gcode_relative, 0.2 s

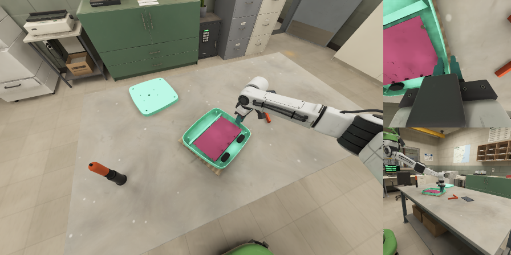R 832 -231 813, 0 0 -100, 36 -93 0, 18. Base. Head -20 56. Camera 509 171 1398, 52 -19 -83, -34 -94 0

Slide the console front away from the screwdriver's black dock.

G91 G1 X0.3 Y0.4 Z-4.2
